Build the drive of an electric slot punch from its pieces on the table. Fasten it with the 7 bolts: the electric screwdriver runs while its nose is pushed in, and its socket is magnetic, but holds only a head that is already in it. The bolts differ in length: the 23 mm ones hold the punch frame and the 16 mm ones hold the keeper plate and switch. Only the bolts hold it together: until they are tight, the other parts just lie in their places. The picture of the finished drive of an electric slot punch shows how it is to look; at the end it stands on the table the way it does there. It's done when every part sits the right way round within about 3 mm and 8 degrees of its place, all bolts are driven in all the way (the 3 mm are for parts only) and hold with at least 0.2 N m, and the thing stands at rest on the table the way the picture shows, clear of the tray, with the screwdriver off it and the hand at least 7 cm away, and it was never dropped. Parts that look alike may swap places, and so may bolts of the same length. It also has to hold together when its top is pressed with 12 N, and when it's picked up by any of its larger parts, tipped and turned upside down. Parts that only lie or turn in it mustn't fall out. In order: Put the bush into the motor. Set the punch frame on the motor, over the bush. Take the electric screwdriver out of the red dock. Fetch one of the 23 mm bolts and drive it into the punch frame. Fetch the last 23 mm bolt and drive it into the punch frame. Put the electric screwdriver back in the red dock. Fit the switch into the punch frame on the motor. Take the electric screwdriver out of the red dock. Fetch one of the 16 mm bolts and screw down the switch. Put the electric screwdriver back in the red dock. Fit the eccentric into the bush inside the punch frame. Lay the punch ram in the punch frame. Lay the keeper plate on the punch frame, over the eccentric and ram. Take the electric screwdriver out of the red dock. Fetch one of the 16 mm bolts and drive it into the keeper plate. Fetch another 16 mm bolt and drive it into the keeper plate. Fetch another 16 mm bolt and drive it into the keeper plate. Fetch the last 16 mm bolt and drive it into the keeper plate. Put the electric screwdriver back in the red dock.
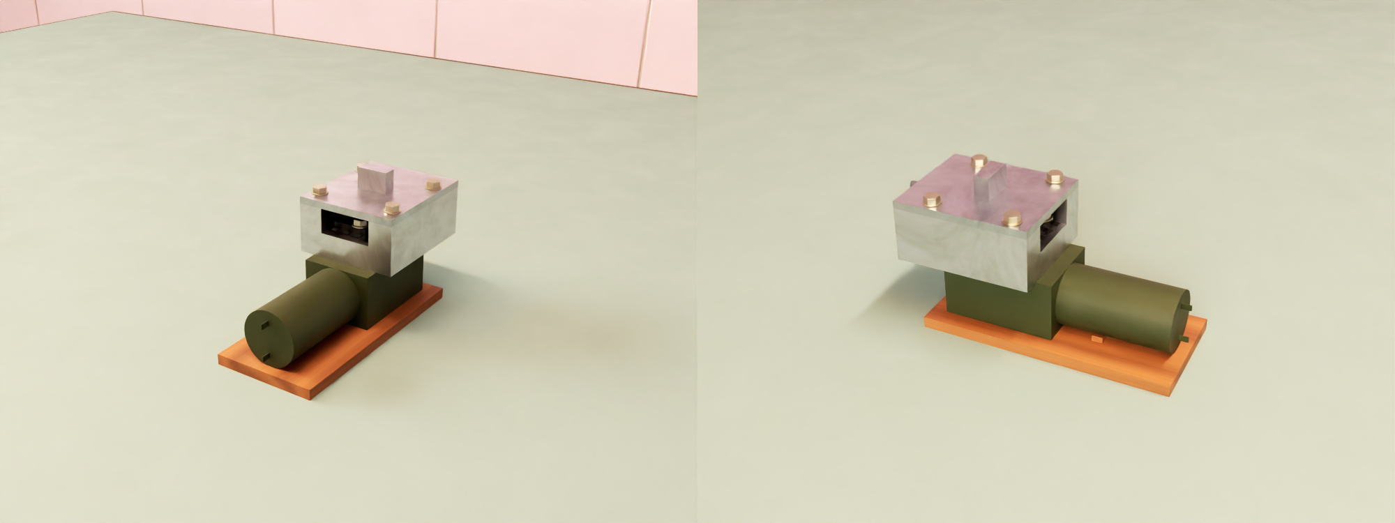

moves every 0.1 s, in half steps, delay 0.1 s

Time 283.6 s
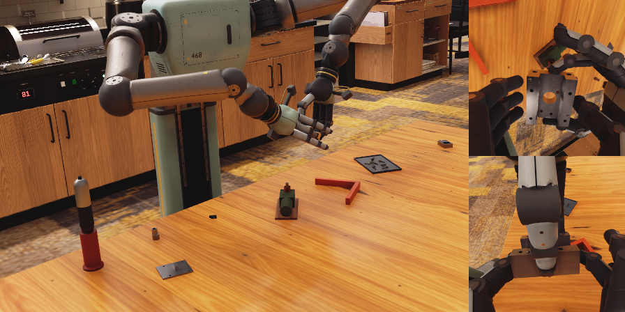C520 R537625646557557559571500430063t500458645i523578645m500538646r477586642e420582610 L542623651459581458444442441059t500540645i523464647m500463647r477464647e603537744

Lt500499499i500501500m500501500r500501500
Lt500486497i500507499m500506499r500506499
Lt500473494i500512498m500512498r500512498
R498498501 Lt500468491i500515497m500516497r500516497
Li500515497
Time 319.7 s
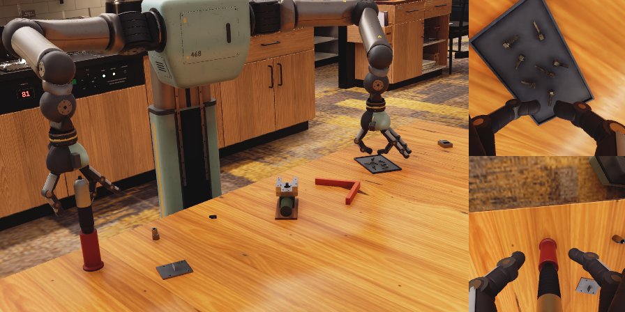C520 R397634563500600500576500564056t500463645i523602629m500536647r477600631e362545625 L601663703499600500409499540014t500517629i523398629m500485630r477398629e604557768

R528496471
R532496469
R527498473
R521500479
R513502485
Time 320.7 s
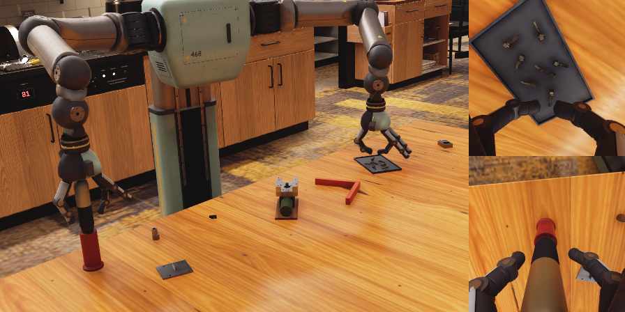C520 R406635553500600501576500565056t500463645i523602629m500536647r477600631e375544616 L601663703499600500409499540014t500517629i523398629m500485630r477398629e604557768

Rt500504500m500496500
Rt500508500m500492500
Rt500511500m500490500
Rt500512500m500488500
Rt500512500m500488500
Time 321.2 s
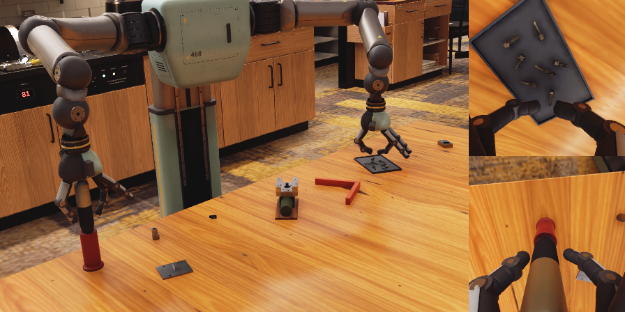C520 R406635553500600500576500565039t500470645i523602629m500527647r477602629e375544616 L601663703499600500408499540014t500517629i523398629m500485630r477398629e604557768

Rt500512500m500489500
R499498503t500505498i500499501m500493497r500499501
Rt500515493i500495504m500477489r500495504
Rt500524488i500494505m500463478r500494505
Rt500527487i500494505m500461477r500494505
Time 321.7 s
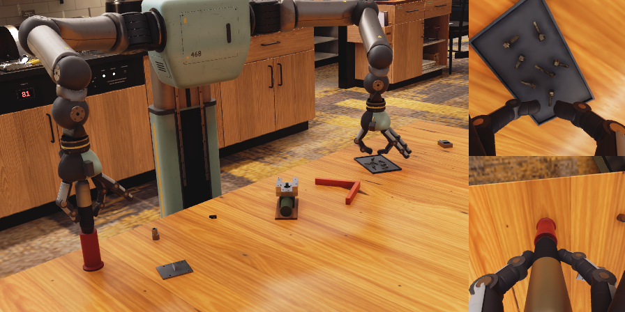C520 R406635553500600500576500565026t500476645i523600631m500520646r477600631e375544616 L601663703499600500409499540014t500517629i523398629m500485630r477398629e604557768

Rt500529487i500494505m500460477r500494505
Ri500494505r500494505
Ri500493505r500493505
Ri500493504r500493504
Ri500496502r500496503
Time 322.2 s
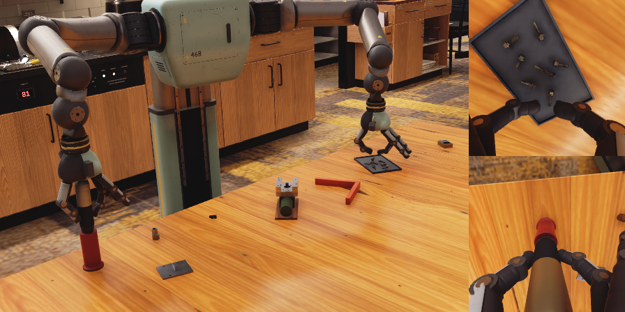C520 R406635553500600500576500564025t500477644i523590639m500520646r477590639e375544616 L601663703499600500409499540014t500517629i523398629m500485630r477398629e604557768

Ri500495503r500495503
Ri500493504
Rr500499501
Ri500497502r500499500
Ri500498501
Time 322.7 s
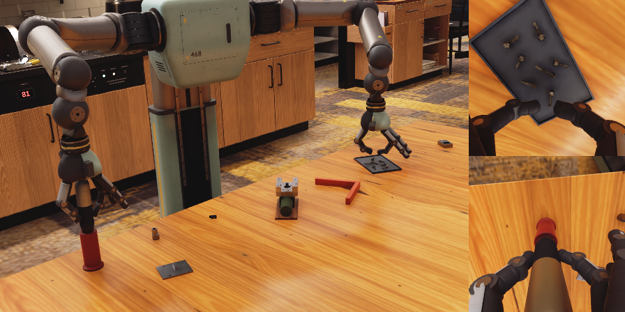C520 R406635553500600500576500565025t500477644i523582644m500520646r477586642e375544616 L601663703499600500409499540014t500517629i523398629m500485630r477398629e604557768

Ri500499500r500500499
Ri500500499r500497501
Ri500499500r500495502
Ri500497501r500494503
hold
hold
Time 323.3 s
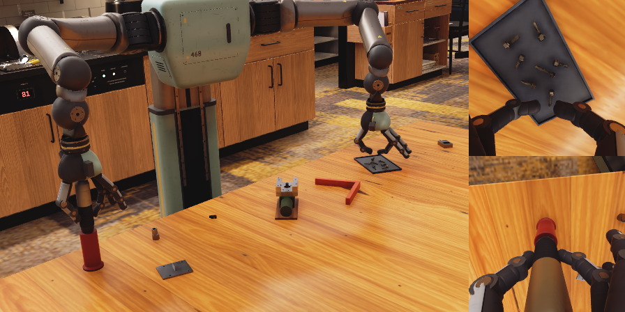C520 R406635553500600500576500565025t500477644i523579644m500520646r477580644e375544616 L601663703499600500409499540014t500517629i523398629m500485630r477398629e604557768

hold
hold
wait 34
L499502503
L499504503
L499510503
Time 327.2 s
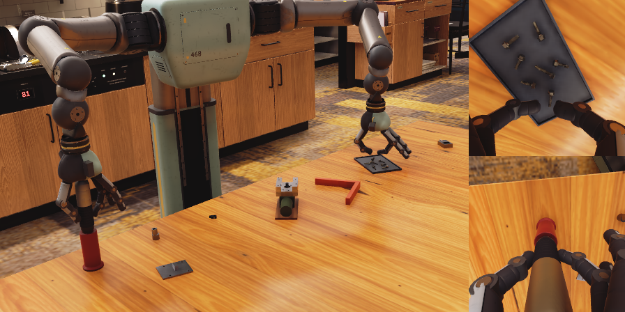C520 R406635553500600500576500565025t500477644i523578645m500520646r477578645e375544616 L601663703499600500408499540014t500517629i523398629m500485630r477398629e604557768

L496516502499500498500
L496516502
L496514502
L499510503
L501504502
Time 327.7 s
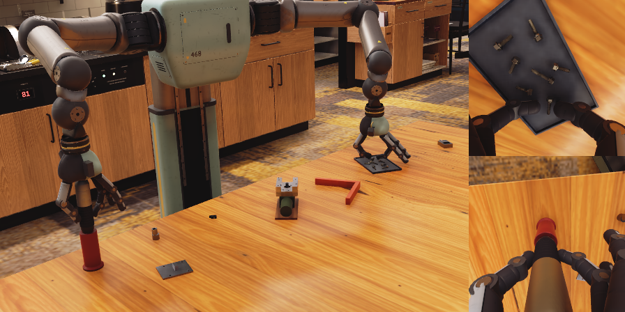C520 R406635553500600500576500565025t500477644i523578645m500520646r477578645e375544616 L600667703500600500409500540014t500517629i523398629m500485630r477398629e604558767

hold
L499500503
Lt500497500m500503500
Lt500495500m500505500
hold
Lt500496500m500505500
Lt500496500m500505500
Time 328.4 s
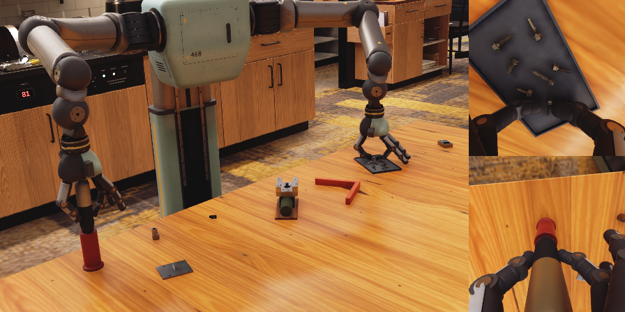C520 R406635553500600500576500565025t500477644i523578645m500520646r477578645e375544616 L600668703500600500408500540007t500513629i523398629m500489630r477398629e604559767

Lt500496500m500505500
Lt500496499m500504500
Lt500496499
Lt500499499m500502499r500501501
Lt500498498i500505504m500505497r500506505
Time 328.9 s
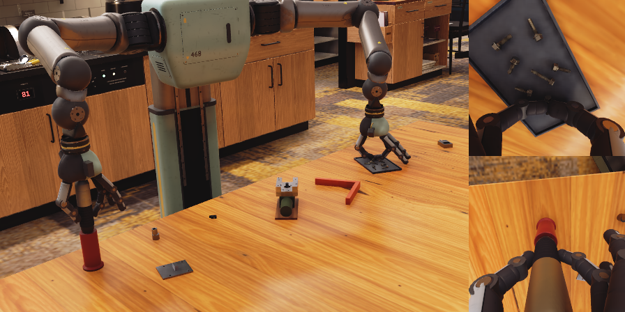C520 R406635553500600500576500565025t500477644i523578645m500520646r477578645e375544616 L600668703500600500408500540000t500509629i523398629m500494631r477398629e604558767

Li500506505
Lt500497498i500506505m500506497r500506505
Li500506505r500506505
Li500506505r500507505
Li500507505r500507505
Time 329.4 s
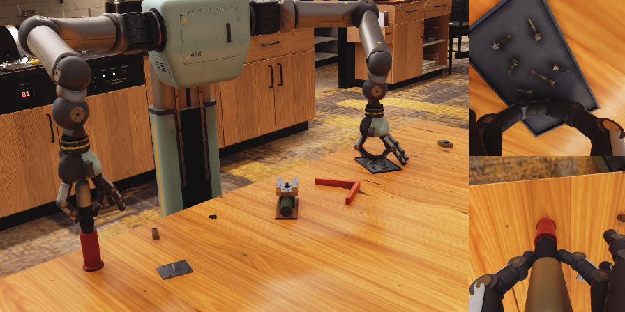C520 R406635553500600500576500565025t500477644i523578645m500520646r477578645e375544617 L600668703500600500408500540000t500510629i523404635m500494631r477404635e604558767

Lt500498499i500501501m500503498r500502501
Lt500499500i500499499m500501500r500498499
Lt500501500m500499500r500497498
Li500498499
Lt500502500m500498500
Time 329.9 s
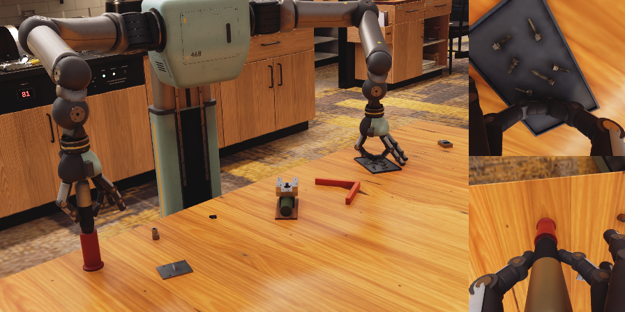C520 R406635553500600500576500565025t500477644i523578645m500520646r477578645e375544616 L600668703500600500408500540000t500510629i523407637m500494631r477405636e604558767

Lt500502500m500498500
Lt500505500m500495500r500501501
Lt500503500
hold
hold
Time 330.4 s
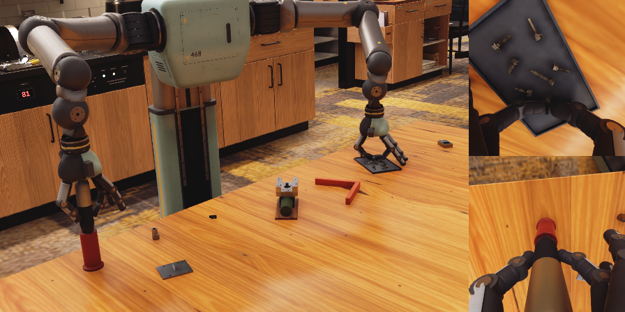C520 R406635553500600500576500565025t500477644i523578645m500520646r477578645e375544616 L600668703500600500409500540006t500514629i523405636m500490631r477406636e604559767

hold
Lr500501500
hold
L500502500r500499498
Lr500499499
Lr500497498
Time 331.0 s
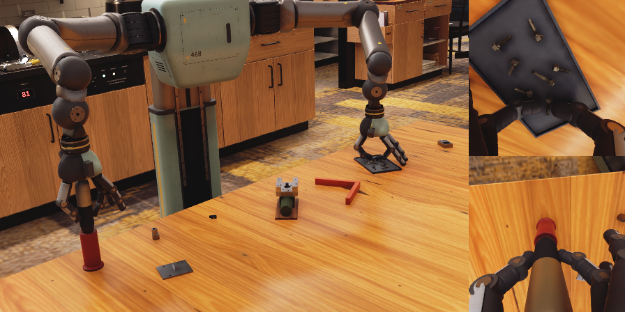C520 R406635553500600500576500565025t500477644i523578645m500520646r477578645e375544616 L600668703500600500408500540008t500514629i523405635m500488631r477406635e604559767

L499500503t500499500i500493494m500501500r500492493
Lt500495500m500505500r500493494
hold
Lt500495500m500505500
Lt500496500m500504500
Lt500500499m500502499
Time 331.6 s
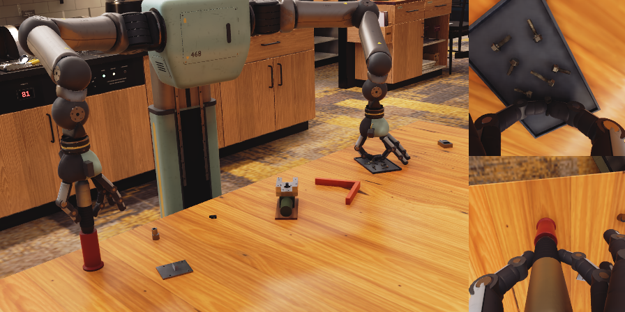C520 R406635553500600500576500565025t500477644i523578645m500520646r477578645e375544617 L600668703500600500408500540000t500510629i523398630m500493631r477398629e604559766

Lt500499498i500504503m500505497r500502502
Li500506505m500505496r500504504
Lt500497498i500506505m500505497r500506505
Li500506505r500506505
Li500506505r500506505
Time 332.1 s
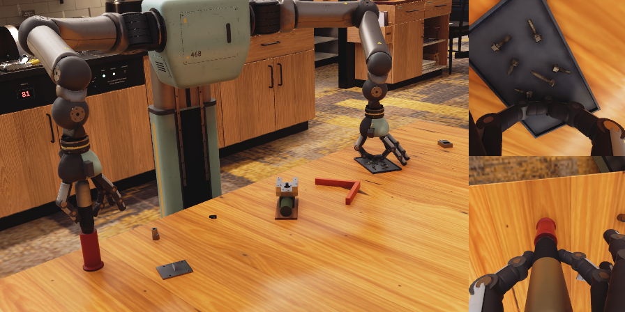C520 R406635553500600500576500565025t500477644i523578645m500520646r477578645e375544617 L600668703500600500408500540000t500510628i523403634m500494630r477401632e604559766

Li500507505r500507505
L499498503i500505504r500507505
L499494503i500503502r500507504
L499490503i500503502r500507504
L499482503i500502501r500507504
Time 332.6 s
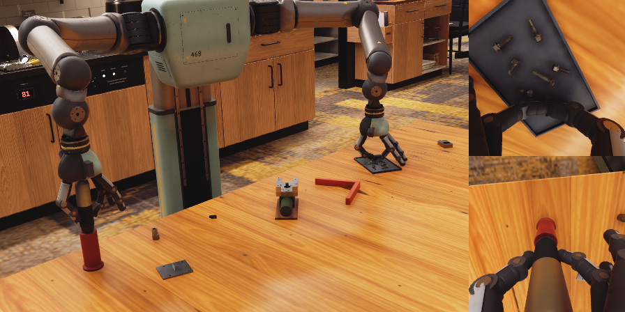C520 R406635553500600500576500565025t500477644i523578645m500520646r477578645e375544617 L600668703501600500408501540000t500509628i523408638m500494630r477409638e604558767

L498480501i500502501r500506504
L498486501i500503502
L499492503i500504502
Lr500501500
hold
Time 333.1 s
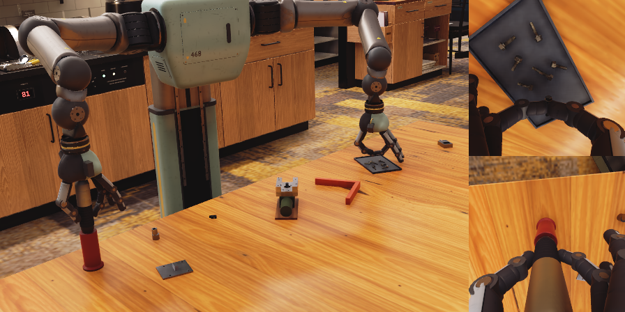C520 R406635553500600500576500565025t500477644i523578645m500520646r477578645e375544616 L600664703500600500408500540000t500509628i523412640m500494630r477417643e604558768

Li500503502
Li500504502
hold
Lr500501500
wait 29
R499492503 L501496502
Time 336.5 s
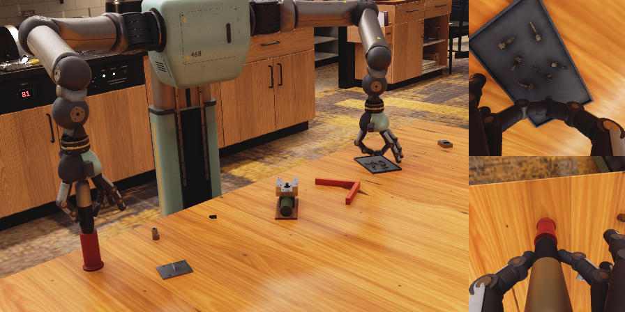C520 R406635553500600500576500565025t500477644i523578645m500520646r477578645e375544617 L600664703500600500408500540000t500509628i523418643m500494630r477419643e604558768

R499484503 L500488500
R501464502t500528488 L496478495497502504500
R503438501 L488466490491504509500
R503418501e512460501 L477456476482508518500
R504406503e517444503 L458452456472512529500
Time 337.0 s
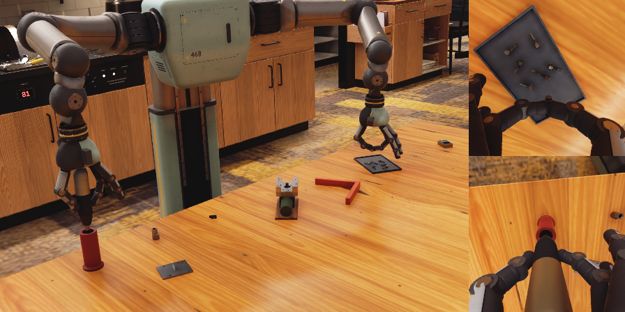C520 R406626552500600500576499565025t500477644i523578645m500520646r477578645e375541617 L598658700495600495410498542000t500509628i523418643m500494630r477419643e604557770

R509410509501496502500e521438506 L448458443465514537500
R523422515502490499500e519440506 L439462434458514542500
R543442528503484496500e517452507 L436466429454516542500
R563468543504478494500 L437468426451516541500
R579482553505472493500 L435474425449514542500
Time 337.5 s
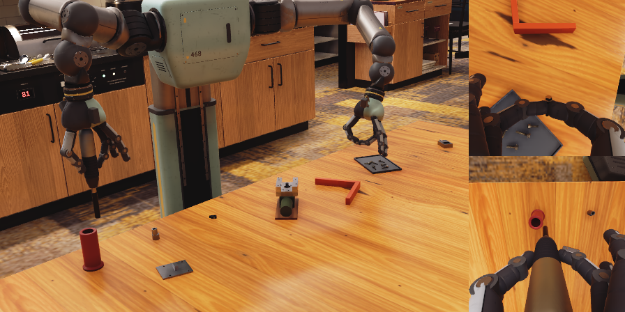C520 R413607557502600502570498571025t500477644i523577645m500520646r477578645e377526620 L582647682459584464420486558000t500509628i523418643m500494630r477418643e602556777

R587486556506468490500 L436484427447512541500
R587492556506468490500e517490494 L436498429446510540500e509530458
R590496557506466488500 L435506425446508540500
R589496555505466487500 L435510425447506537500
R585494556505468487500 L431514427449504536500
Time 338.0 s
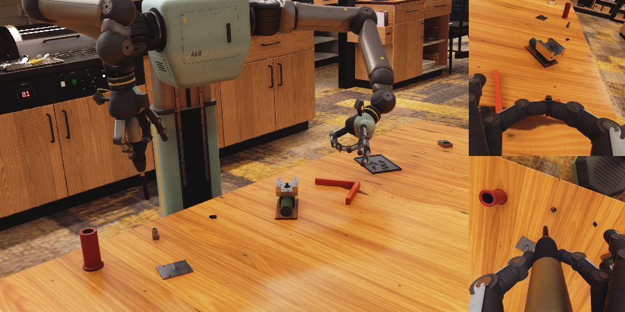C520 R438605572509599508544488589025t500477644i523577645m500520646r477578645e380524619 L564644660430538440432490573000t500509628i523418643m500494630r477418643e603564769

R588492557503468488500e527490491 L431510431453502532500
R591492558503468488500 L435506438463500525500
R591492556502468486500 L443500447477498516500
R589494555502468486500 L450496457488498508500
R588494553502468486500e540494487 L460494468
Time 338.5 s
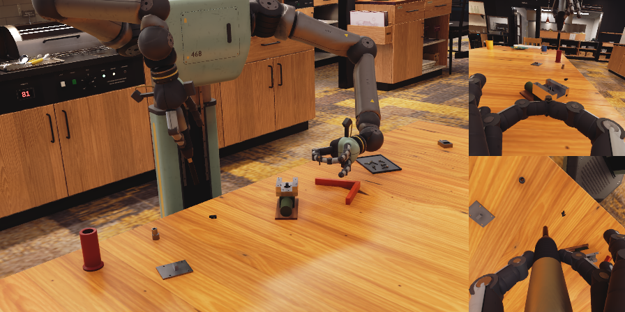C520 R463604587517597515513483598025t500477644i523577645m500520646r477578645e387523617 L547644643424501435435500576000t500509628i523418643m500494630r477418643e599587751

R586492554501468484500 L473496482
R588490557501468484500 L486498494
R589492559501470484500 L493498499
R589494559498470483500e548498490
R586496554498470483500
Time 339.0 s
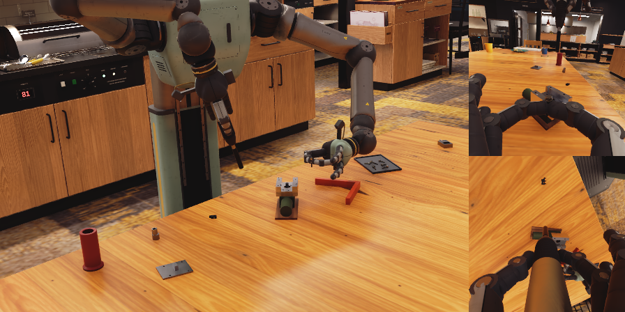C520 R488603603525594522481482597025t500477644i523577645m500520646r477578645e398522613 L542644639424500435435501576000t500509628i523418643m500495630r477418643e598589747

R586494554498470481500
R590492557498470481500
R591492556498470481500e564500495
R591492554496470482500
R586494554496472482500
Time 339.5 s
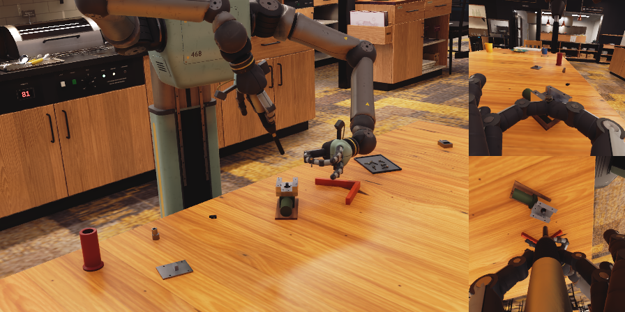C520 R513602618532590528451490587025t500477644i523577645m500520646r477578645e413522611 L542644639424500435435501576000t500509628i523418643m500495630r477418643e598589747

R576496547496476482500
R558496536497480486500
R536496523497488490500
R516496510499494494500
R503496505
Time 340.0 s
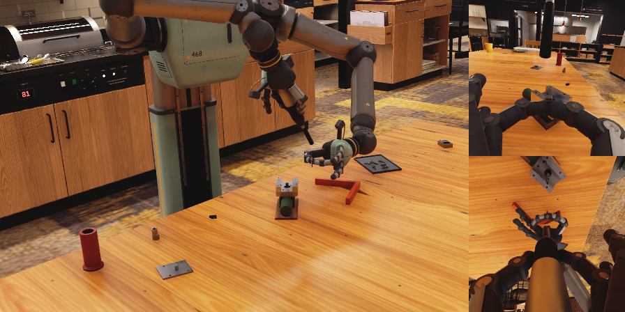C520 R531602628537587532436499577025t500477644i523577645m500520646r477578645e427524611 L542644639424500435435501576000t500509628i523418643m500495630r477418643e598589748

hold
hold
hold
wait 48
R498498501498502501500
R502498504498504505500
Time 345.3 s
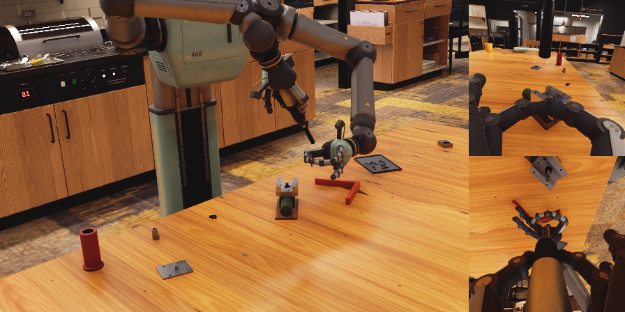C520 R531602628538587533435499576025t500477644i523577645m500520646r477578645e427524611 L542644639424500435435501576000t500509628i523418643m500495630r477418643e598589748

R508498512495510513500
R517498521491518522500
R525500528488526530500
R531500532484532536500e611462555
R532502533481534538500 Le500498491
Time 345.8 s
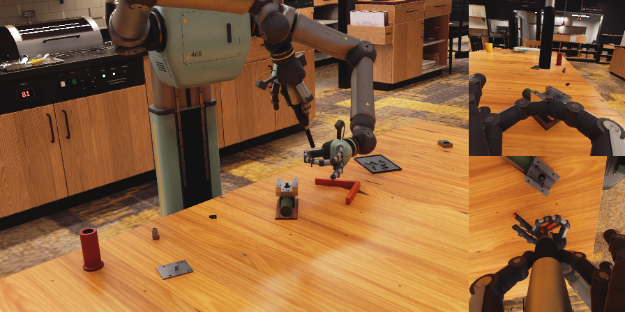C520 R535603632524595521450494586025t500477644i523577645m500520646r477578645e440519616 L542644639424500435435501576000t500509628i523418643m500495630r477418643e598589748

R531504532479534535500
R525506528483530528500
R517506521487520520500
R508506512490512512500
R502504504 L496498500
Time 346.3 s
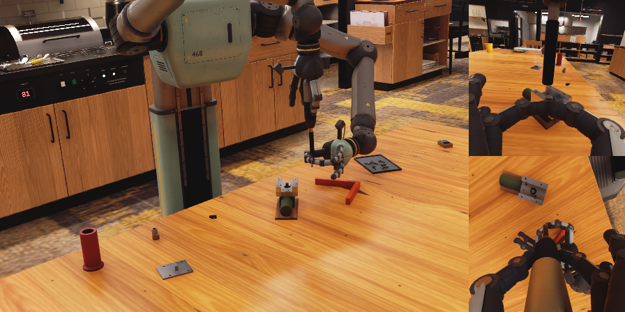C520 R543605639500600503475498597025t500477644i523577645m500520646r477578645e467514633 L543644639424500435435501576000t500509628i523418643m500495630r477418643e598589747

hold
R496498500500500500500
hold
hold
hold
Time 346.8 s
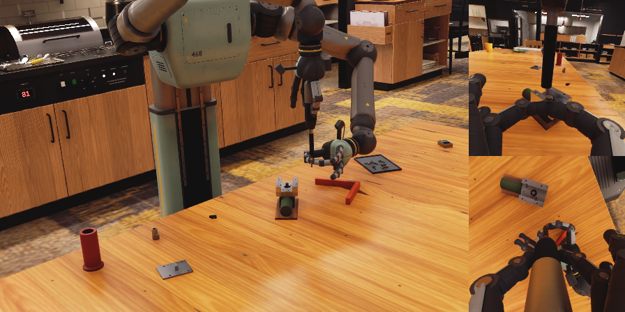C520 R543606639499600501476499597025t500477644i523577645m500520646r477578645e470514635 L542644639424500435435501576000t500509628i523418643m500495630r477418643e598589747

hold
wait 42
L499494498
L499490494
L497488495
L496490500
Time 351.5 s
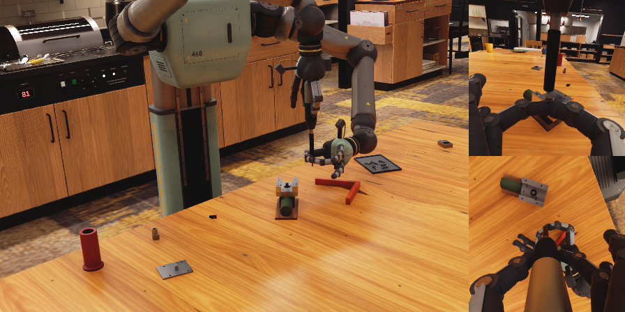C520 R543606639499600501476499597025t500477644i523577645m500520646r477578645e470514635 L543643638424500435435501576000t500509628i523418643m500495630r477418643e598589747

L498492501
hold
L498498501
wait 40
R496498502500502500500
hold
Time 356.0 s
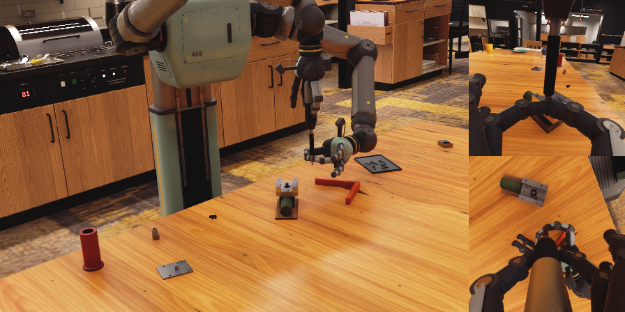C520 R543606639499600501476499597025t500477644i523577645m500520646r477578645e470514635 L543642638424500435435501576000t500509628i523418643m500495630r477418643e598588747

R496500502
hold
R499498498
hold
R499498503
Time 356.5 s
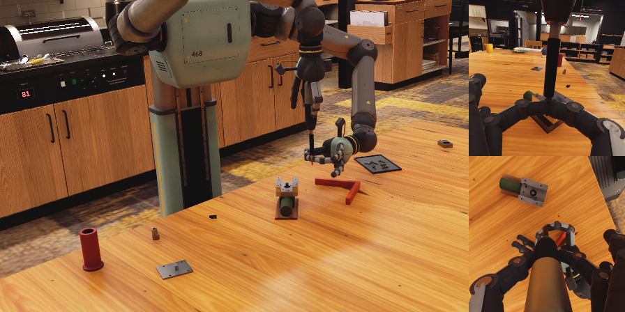C520 R543606639499600501477499597025t500477644i523577645m500520646r477578645e470515635 L543642638424500435435501576000t500509628i523418643m500495630r477418643e598588747

R498498505
R496498506
R494498505
R492498502
R492498497
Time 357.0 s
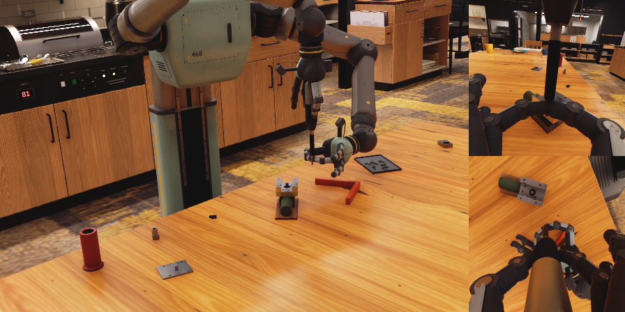C520 R543607639499600501477499597025t500477644i523577645m500520646r477578645e470515635 L543642638424500435435501576000t500509628i523418643m500495630r477418643e598588747

R494498496
R496498497
R499498498
R501498502
Lt500498499
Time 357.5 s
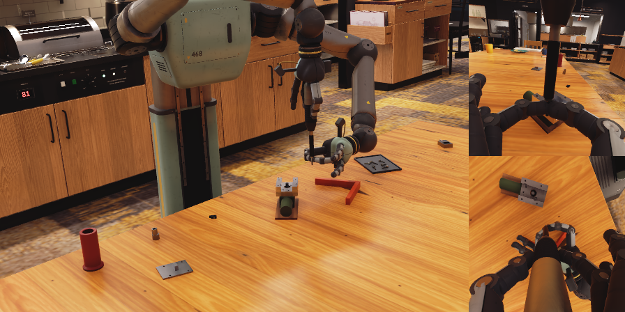C520 R543607639499600501477498597025t500478644i523577645m500520646r477578645e470515635 L542642638424500435435501576000t500509628i523418643m500494630r477418643e598588747

R497496504
R497496504500498500500
R495498503500492500500
R495498503499490498500
R496498500
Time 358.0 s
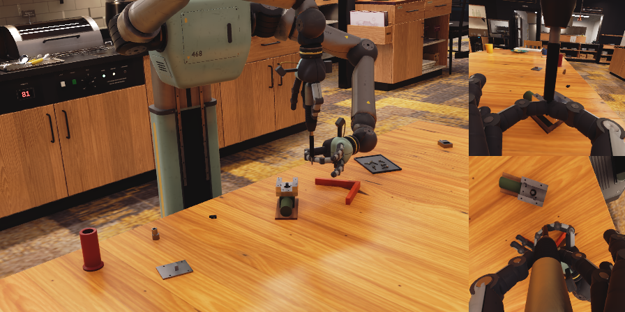C520 R543607639499600501474498597025t500478644i523577645m500520646r477578645e471515635 L543642638424500435435501576000t500509628i523418643m500494630r477418643e598588747

R496498500500504500500
R496498500500512500500
R498498501500516500500
R498498501500516500500
R496498502500504500500
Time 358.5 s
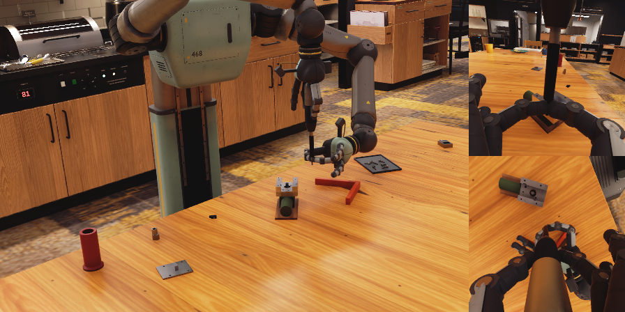C520 R543608639499600501479499598025t500478644i523577645m500520646r477578645e470516635 L543642638424500435435501576000t500509628i523418643m500494630r477418643e598588747

R496496502500490500500
R496496502500490500500
hold
hold
hold
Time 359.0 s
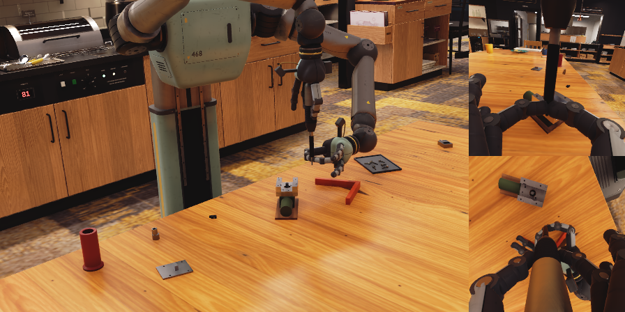C520 R543608639499600501477499597025t500478644i523577645m500520646r477578645e470516635 L543642638424500435435501576000t500509629i523418643m500494630r477418643e598588747

hold
hold
hold
hold
R496494502
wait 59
Lt500499500m500502499
Lt500501500m500499500
hold
Lt500501500m500499500
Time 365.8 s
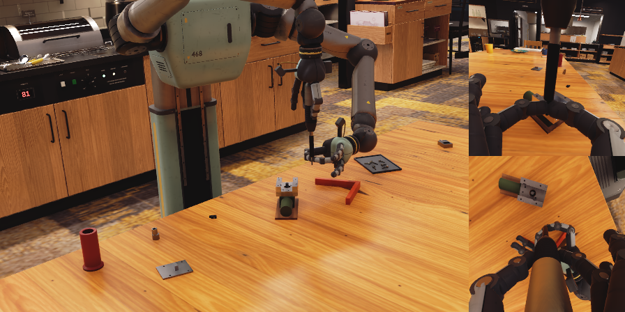C520 R543607639499600501477499597025t500478644i523577645m500520646r477578645e470516635 L543642638424500435435501576000t500510629i523418643m500494630r477418643e598588747

Lt500502500m500498500
Lt500503500i500499499m500497500r500499499
Lt500506500i500491495m500493500r500491495
Lt500507500i500487492m500492500r500486492
Lt500505500i500487492r500488493
Li500489492r500491494
